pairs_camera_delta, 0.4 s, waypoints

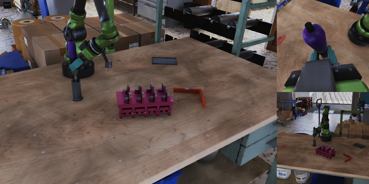R -266 -113 1131, -73 50 47, 22 -47 85, 31. Camera 631, 2 -87 -49

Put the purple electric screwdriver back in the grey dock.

position x=-1 y=+22 z=+11 grip=-31
